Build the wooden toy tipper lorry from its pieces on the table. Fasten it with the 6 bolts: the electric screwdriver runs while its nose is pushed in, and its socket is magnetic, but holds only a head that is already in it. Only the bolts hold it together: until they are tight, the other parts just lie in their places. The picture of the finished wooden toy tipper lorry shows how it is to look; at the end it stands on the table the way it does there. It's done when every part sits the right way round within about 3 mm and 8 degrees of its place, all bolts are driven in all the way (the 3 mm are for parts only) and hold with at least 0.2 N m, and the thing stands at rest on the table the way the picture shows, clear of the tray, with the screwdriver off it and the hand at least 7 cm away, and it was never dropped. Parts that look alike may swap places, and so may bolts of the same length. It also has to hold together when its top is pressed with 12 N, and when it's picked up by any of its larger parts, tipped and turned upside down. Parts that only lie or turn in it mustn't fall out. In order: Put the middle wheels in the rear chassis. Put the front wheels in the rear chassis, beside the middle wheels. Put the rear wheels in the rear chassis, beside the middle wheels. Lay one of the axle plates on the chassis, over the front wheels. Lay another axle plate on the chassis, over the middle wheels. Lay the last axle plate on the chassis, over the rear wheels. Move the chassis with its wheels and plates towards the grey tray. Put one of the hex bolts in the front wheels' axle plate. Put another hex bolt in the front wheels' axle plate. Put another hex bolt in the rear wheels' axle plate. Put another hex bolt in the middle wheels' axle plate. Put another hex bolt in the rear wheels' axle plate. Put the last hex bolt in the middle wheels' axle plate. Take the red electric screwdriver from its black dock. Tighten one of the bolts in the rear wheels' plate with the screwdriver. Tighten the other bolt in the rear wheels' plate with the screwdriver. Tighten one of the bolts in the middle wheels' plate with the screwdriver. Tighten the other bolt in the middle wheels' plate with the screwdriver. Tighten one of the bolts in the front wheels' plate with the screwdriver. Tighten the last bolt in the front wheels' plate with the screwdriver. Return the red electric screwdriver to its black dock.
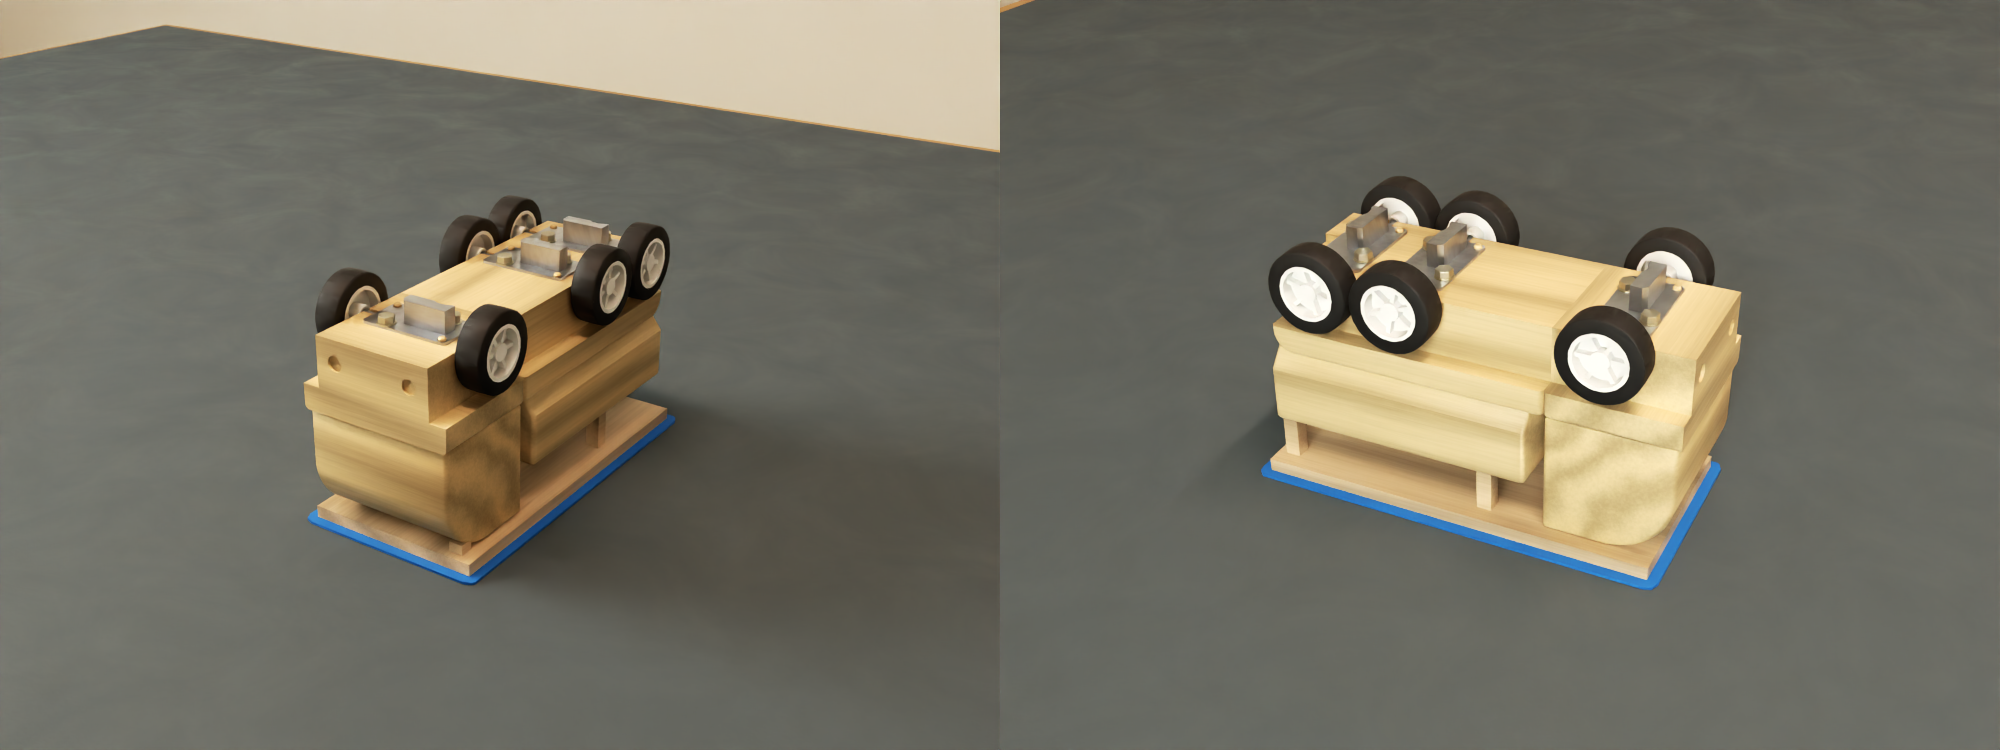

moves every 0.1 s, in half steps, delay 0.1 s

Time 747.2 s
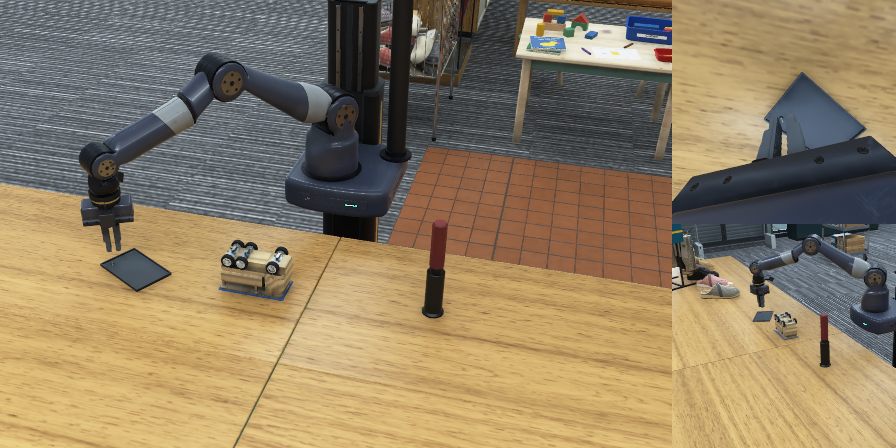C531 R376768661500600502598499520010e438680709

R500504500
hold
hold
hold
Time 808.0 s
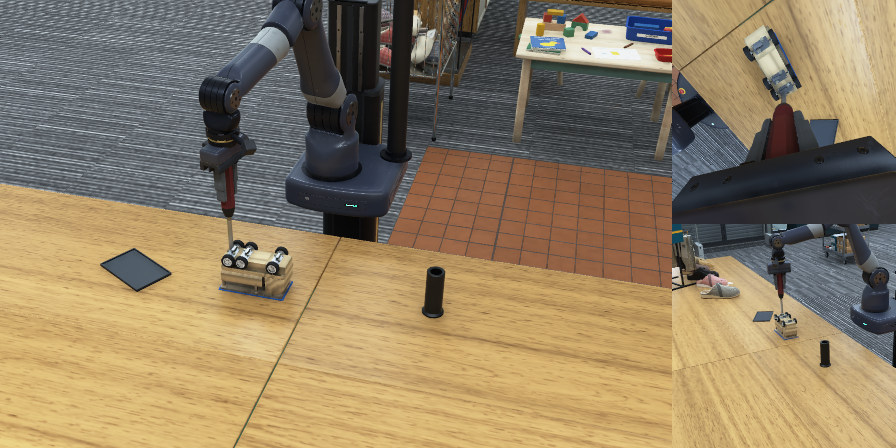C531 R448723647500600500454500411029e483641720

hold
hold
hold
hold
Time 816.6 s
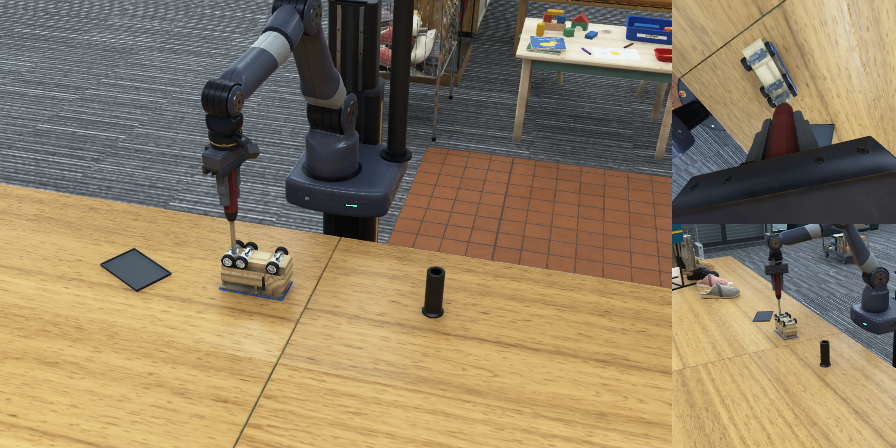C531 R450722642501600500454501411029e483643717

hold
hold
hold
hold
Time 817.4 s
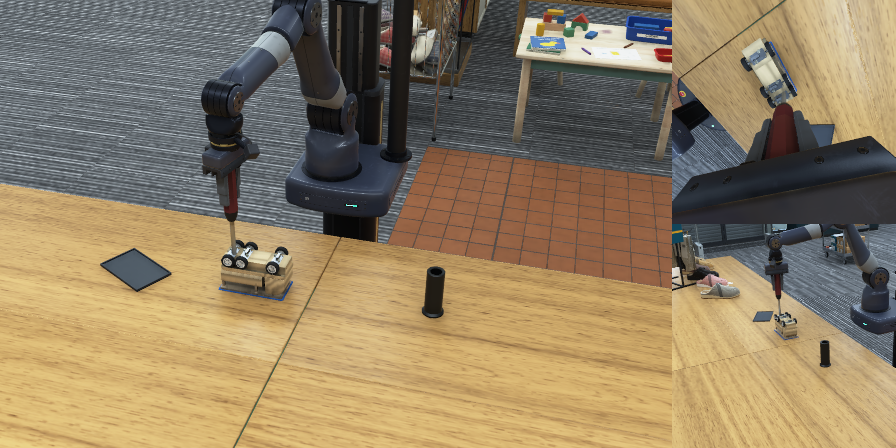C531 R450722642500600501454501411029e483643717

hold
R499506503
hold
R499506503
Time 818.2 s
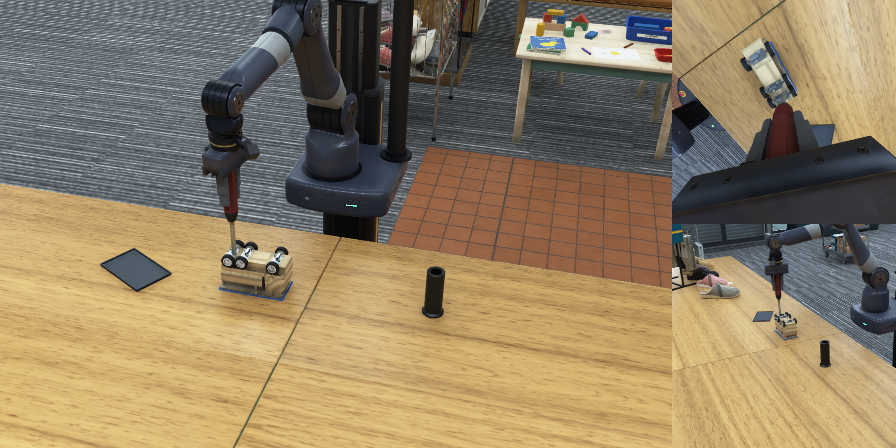C531 R450722642500600501454501411029e483643717

R500506500
hold
R498506501
hold
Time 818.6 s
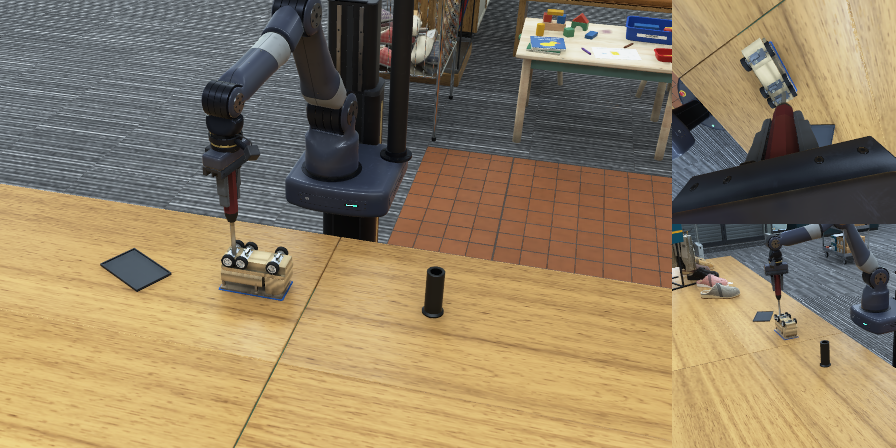C531 R450723642500600501454501411029e483643716

hold
hold
hold
hold
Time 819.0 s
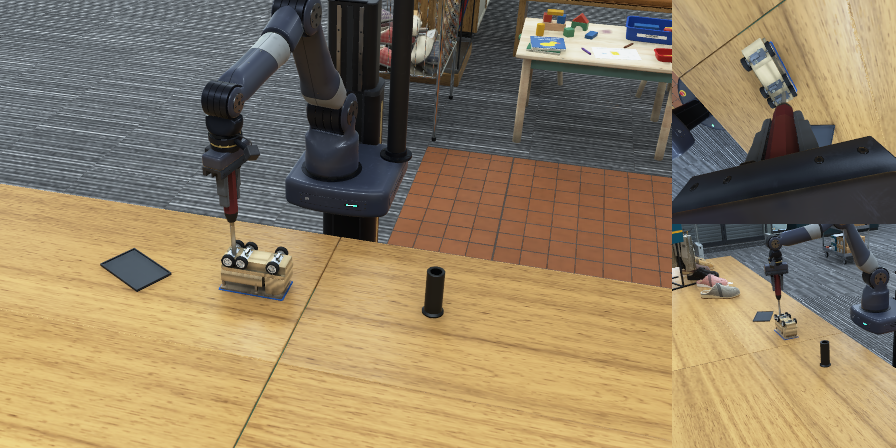C531 R450723642500600501454501411029e483643716

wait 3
R498500501
R496490501
R500482504
R511476507
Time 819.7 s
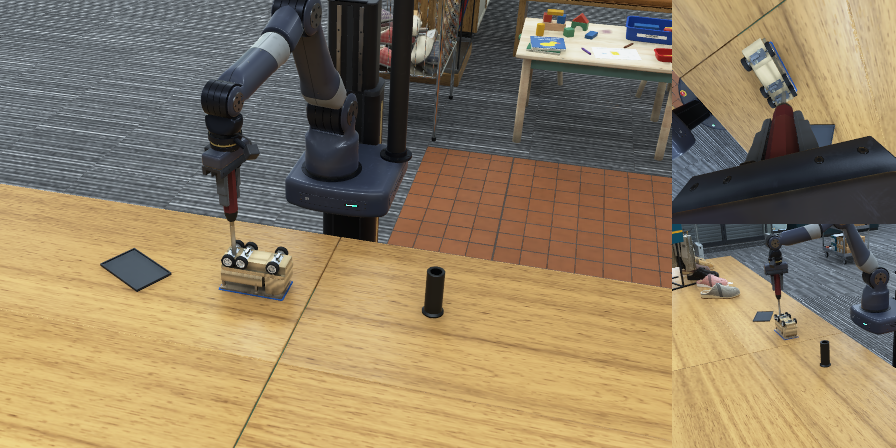C531 R450722642501600501454501411029e483643716

R525474510
R530486510
R523494511
R514496508
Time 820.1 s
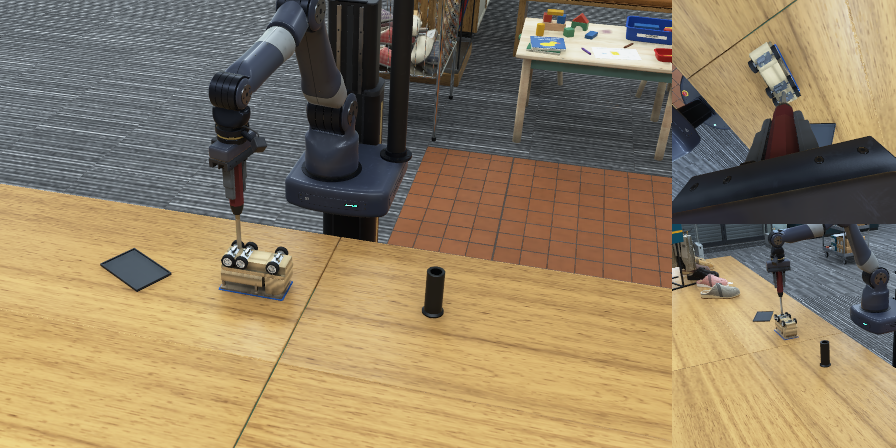C531 R454718643499600501454501411029e485641719

hold
hold
hold
hold
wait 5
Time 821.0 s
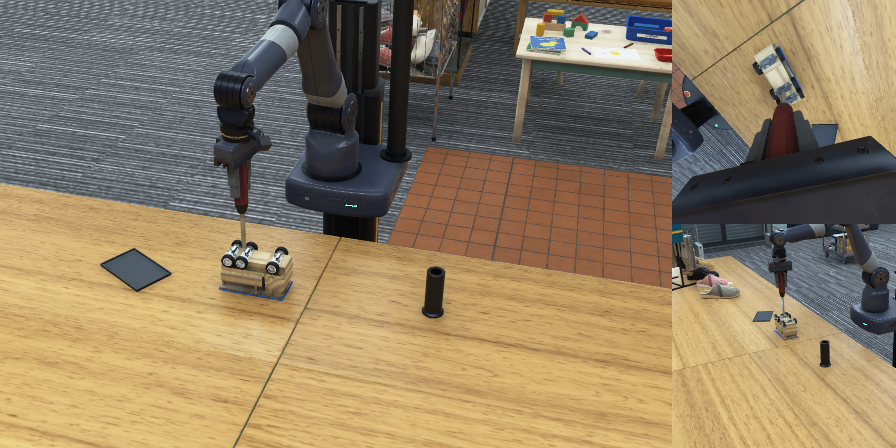C531 R455718644500600501454501411029e486640720

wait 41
R500498504
R498500507
R499502509
R499504509
R498506505
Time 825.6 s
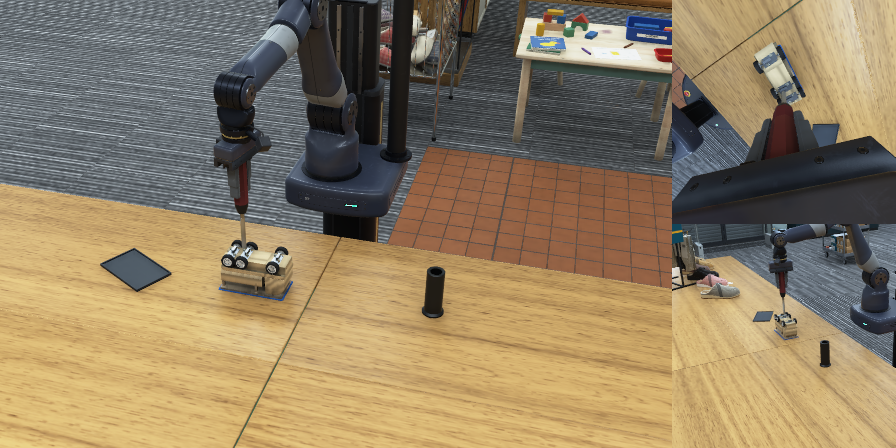C531 R455719645500600501454501411029e486640721

R499506503
R501506502
R501506502
R501508502
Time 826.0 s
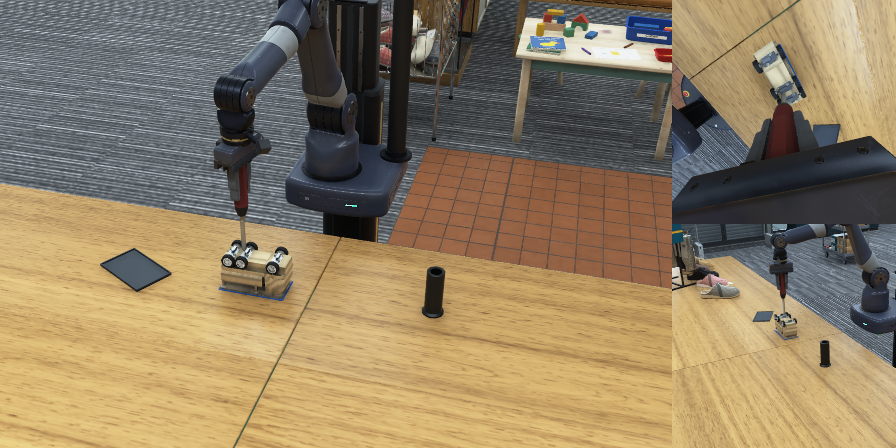C531 R455721645500600501454501411029e486640721

R503512501
R503510501
R501510502
hold
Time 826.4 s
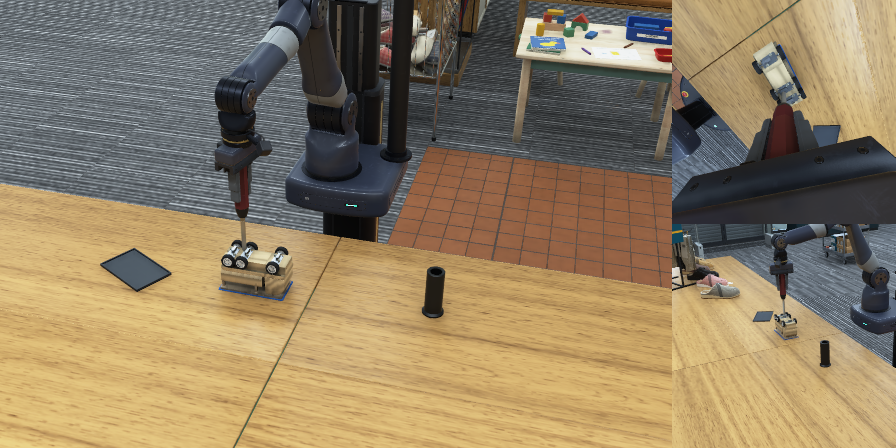C531 R455722645499600501454500411029e486640720

hold
R501504502
hold
hold
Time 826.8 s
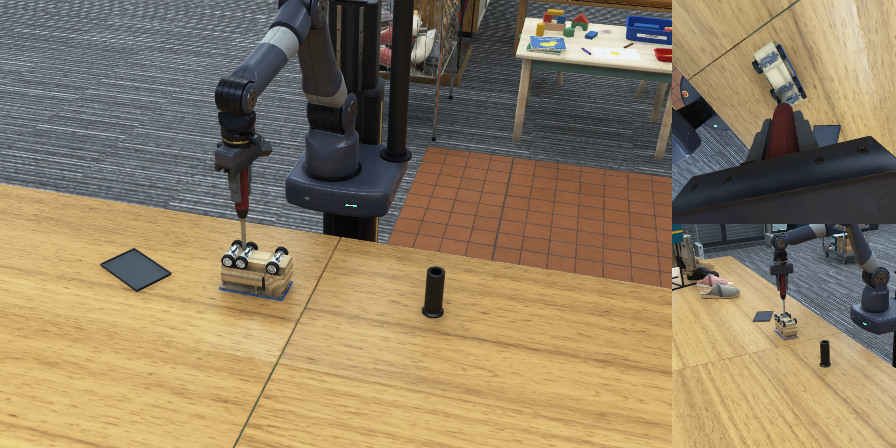C531 R455722645499600501454500411029e486640720

hold
R501506502
hold
R499506503
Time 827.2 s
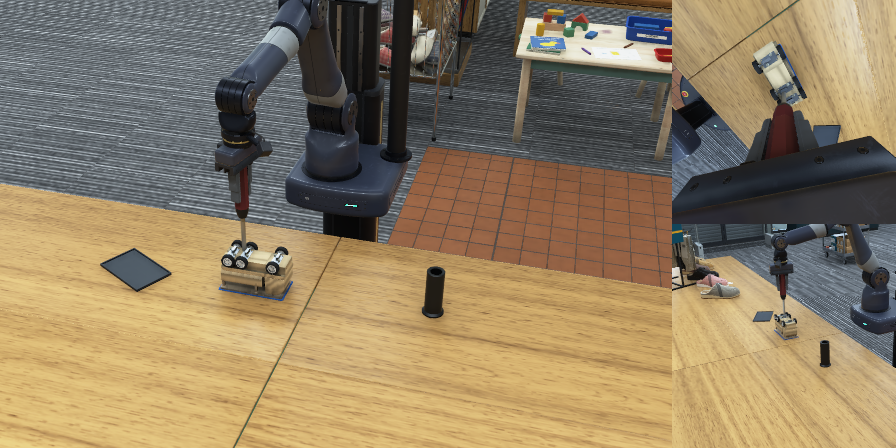C531 R455722645499600501454500411029e486640720

hold
R499506503
hold
R499506503
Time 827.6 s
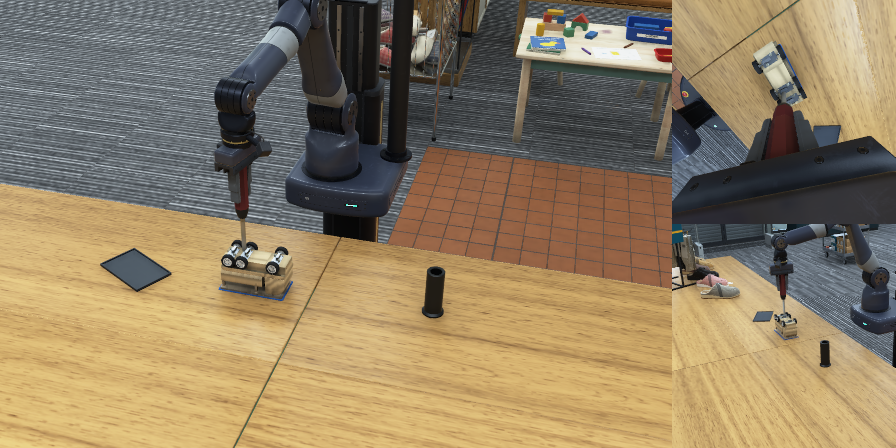C531 R455722645500600501454500411029e486640720

hold
hold
R499506503
hold
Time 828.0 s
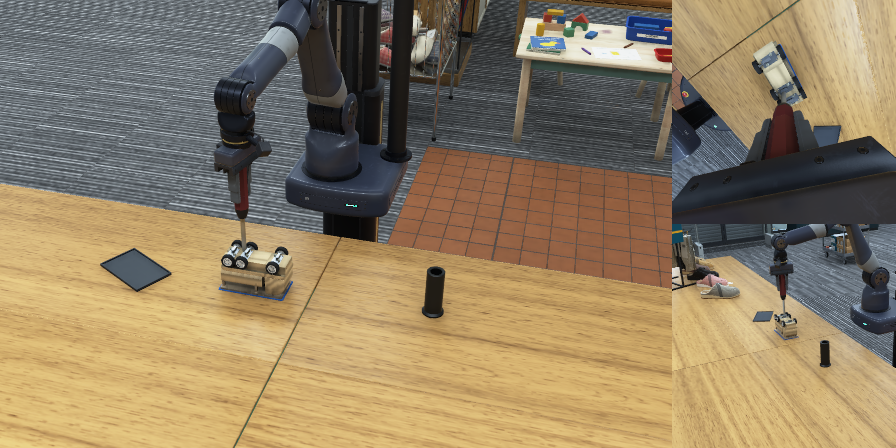C531 R455722645500600501454500411029e486640720

hold
R501506502
hold
hold
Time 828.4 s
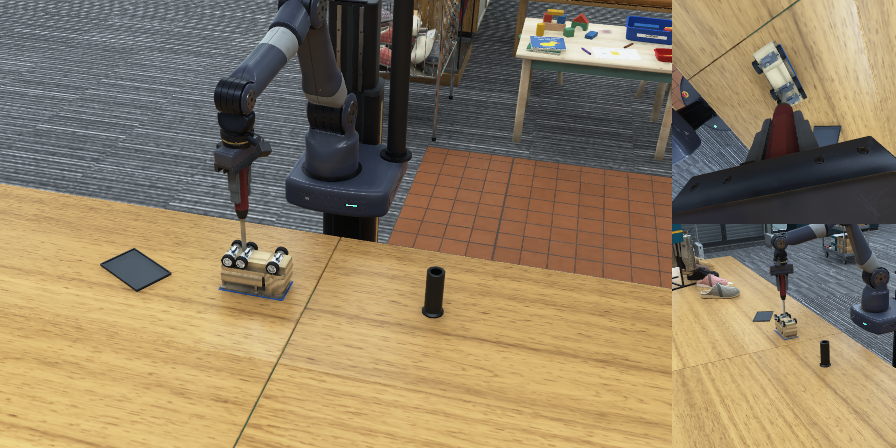C531 R455722645500600501454500411029e486640720

R498506501
hold
R501508502
hold
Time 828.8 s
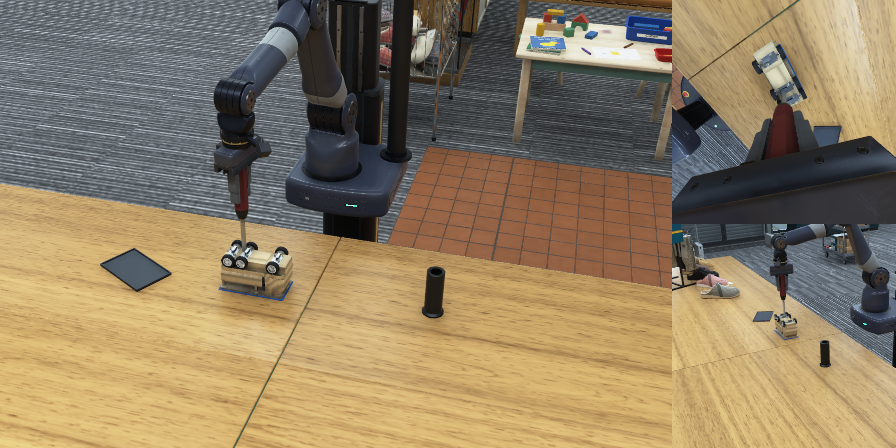C531 R455723645500600501454501411029e486641720

hold
hold
hold
hold
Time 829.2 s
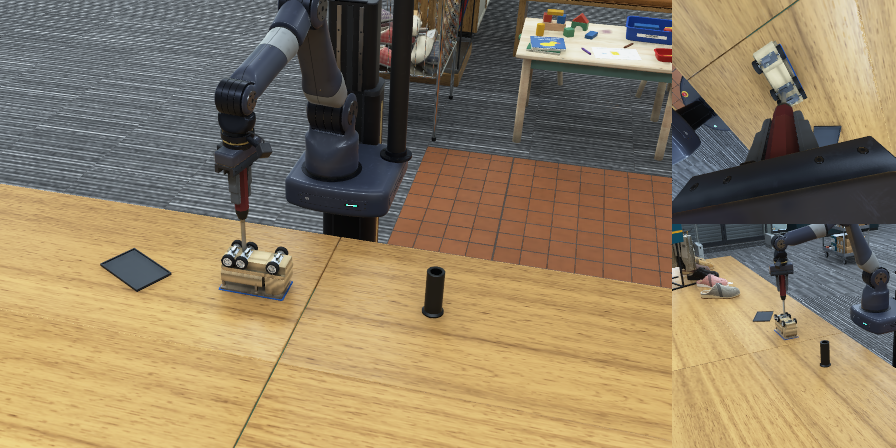C531 R455723645500600501454501411029e486640720

hold
hold
hold
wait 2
R501504502
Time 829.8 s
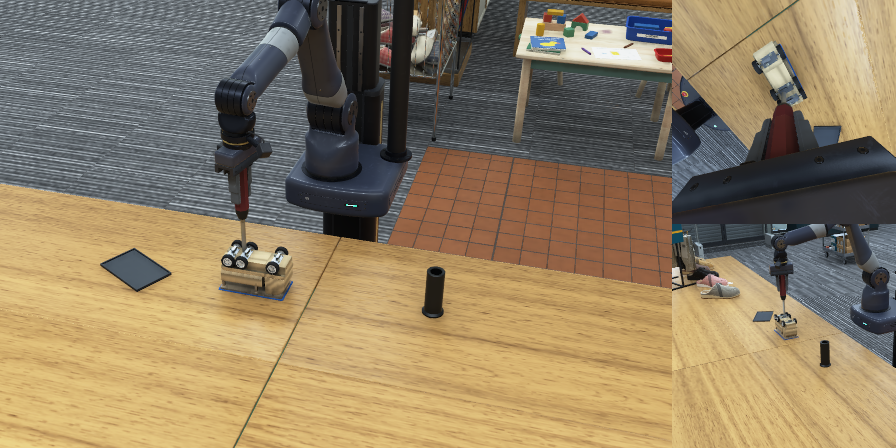C531 R455723645500600501454501411029e486640720

R501494502
R503480501
R507474491
R515470477
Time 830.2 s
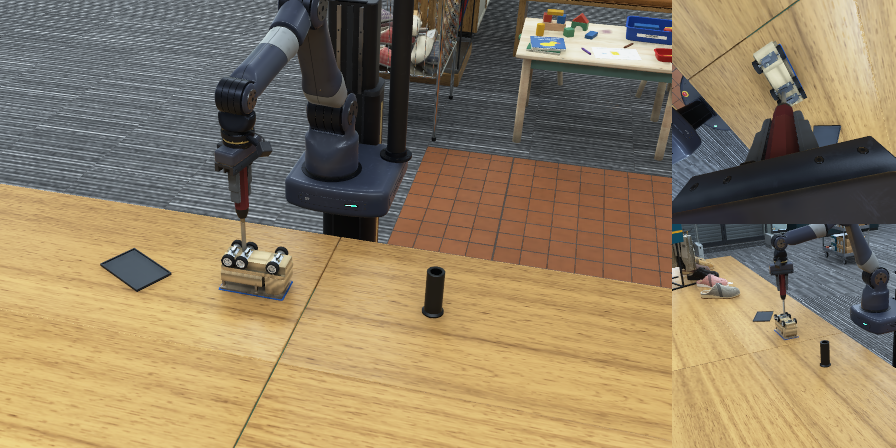C531 R455721645499600501454501411029e486640721

R517484470
R514496474
R509498484
hold
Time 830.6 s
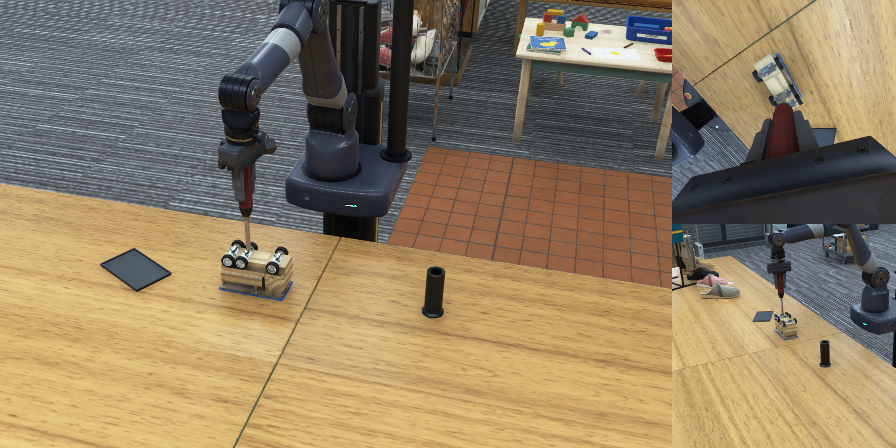C531 R459718639500600501454501411029e487642717

hold
hold
hold
hold
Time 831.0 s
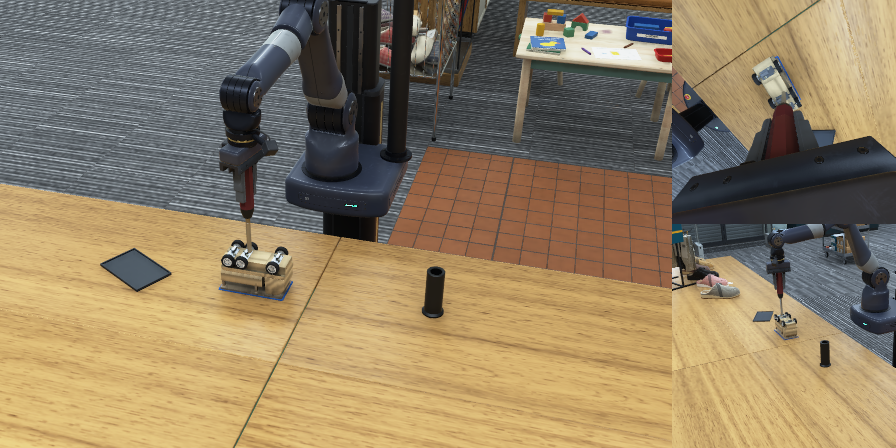C531 R459718638500600501454501411029e487642716

hold
hold
hold
hold
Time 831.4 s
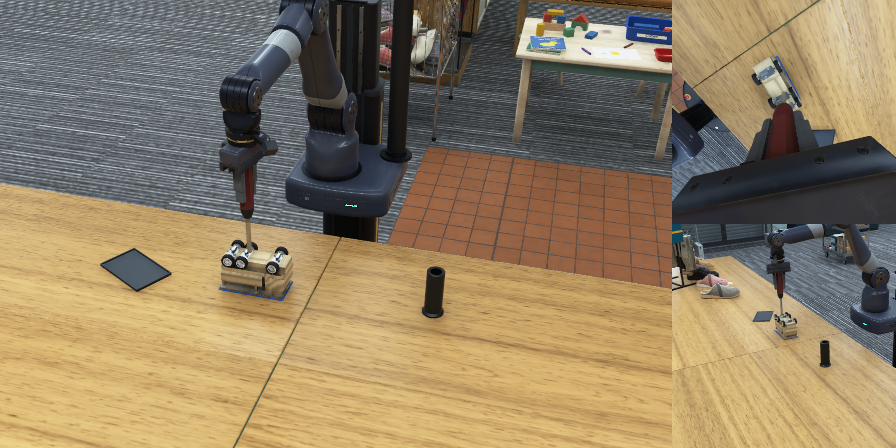C531 R459718638500600501454501411029e487642716

hold
hold
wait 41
R497500503
R494502507
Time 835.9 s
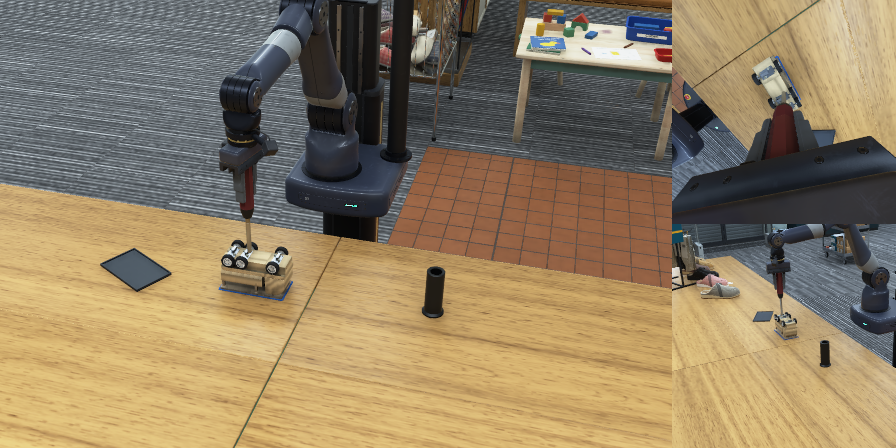C531 R459718638500600501454501411029e487642716

R492502507
R492502507
R496504506
R500506504
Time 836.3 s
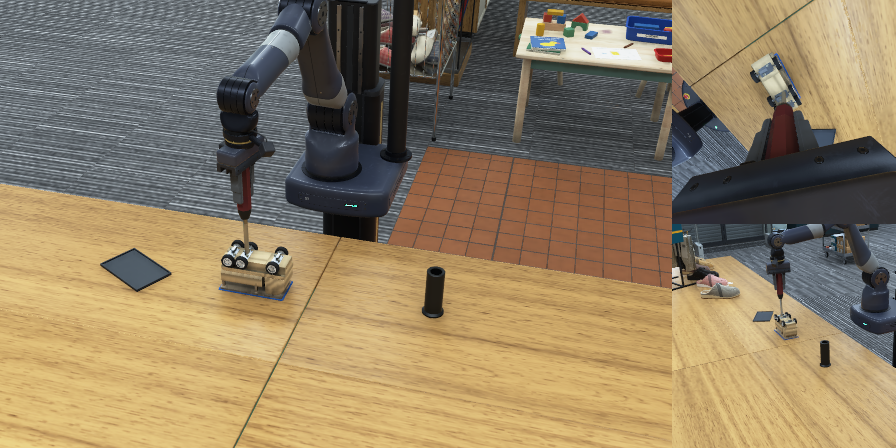C531 R457719639500600501454501411029e486642717

R500508504
R500508504
R501510504
R501512502
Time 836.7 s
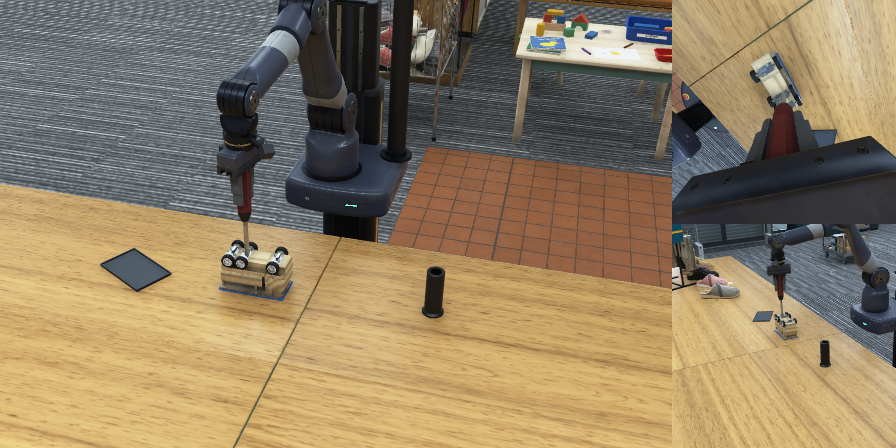C531 R457721640500600501454501411029e486642717

R501510502
hold
hold
R501508502
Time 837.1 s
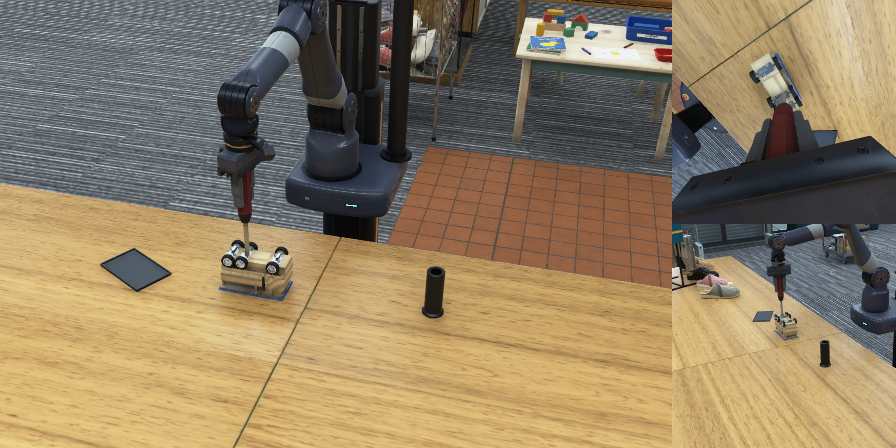C531 R457722640500600501454501411029e486642717

hold
R499506503
hold
hold
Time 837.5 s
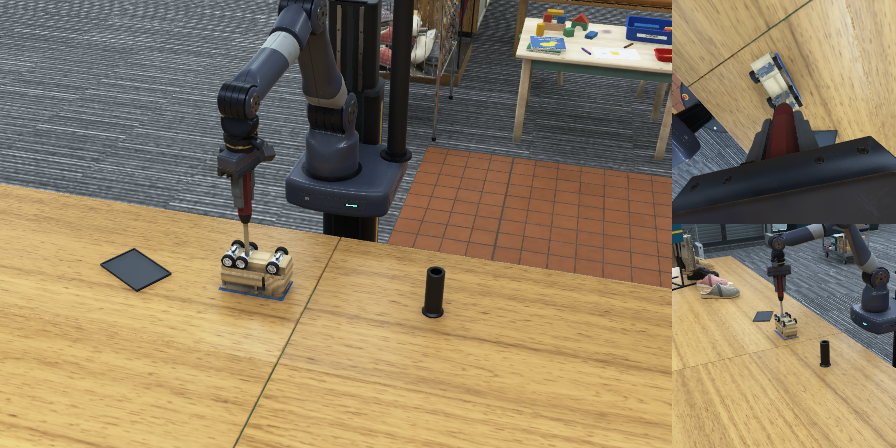C531 R457722640500600501454501411029e486642717

hold
hold
R498506501
hold
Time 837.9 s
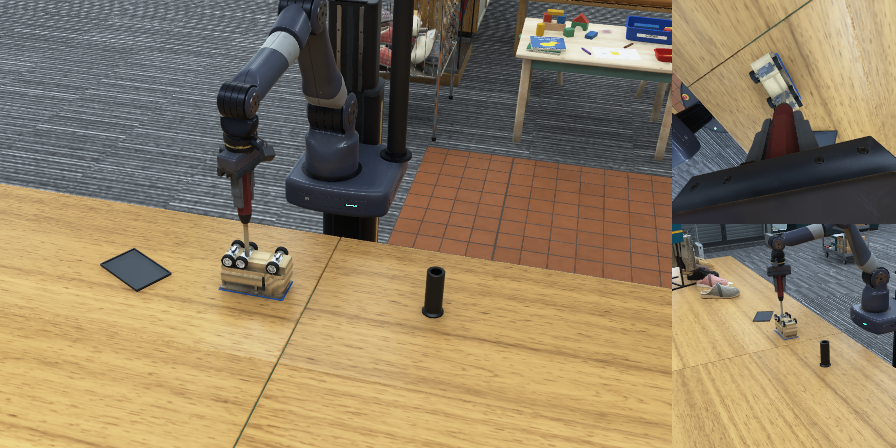C531 R457722640500600501454501411029e486642717

R499506503
hold
hold
hold
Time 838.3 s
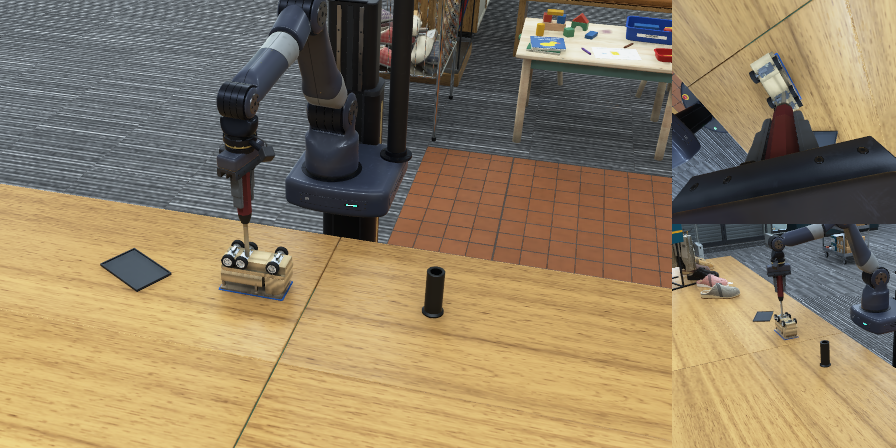C531 R457722640500600501454501411029e486642716

hold
hold
hold
R499506503
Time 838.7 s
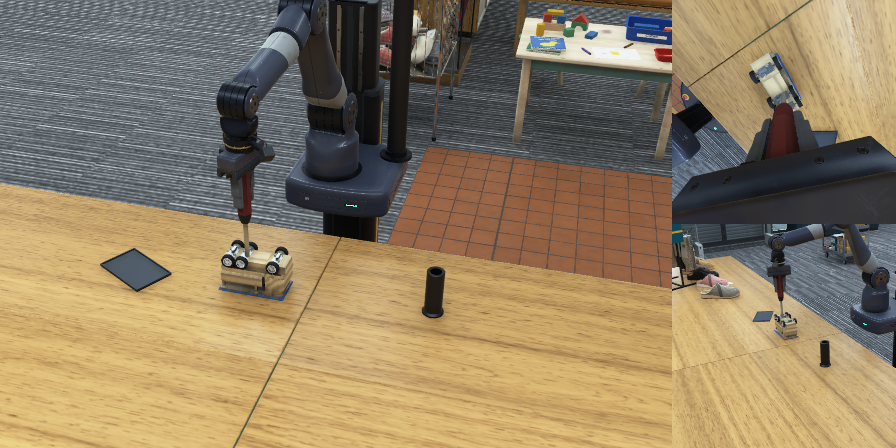C531 R457722640500600501454501411029e486642716

hold
R499506503
hold
R501506502
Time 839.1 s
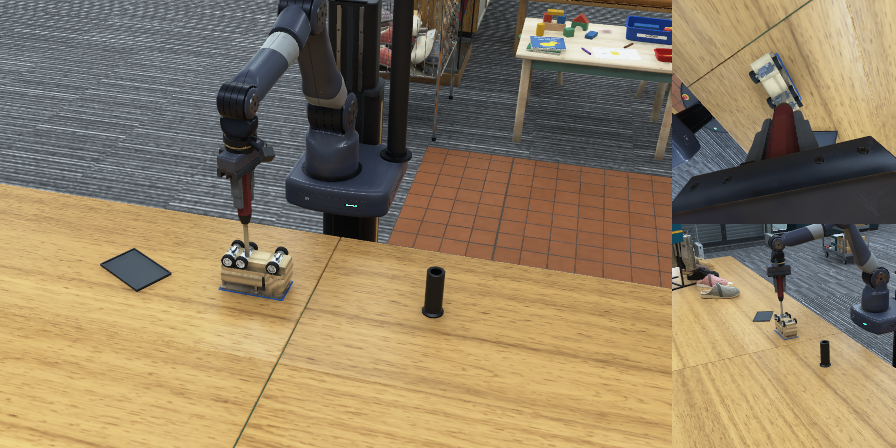C531 R457722640500600501454501411029e486642716

hold
hold
hold
hold
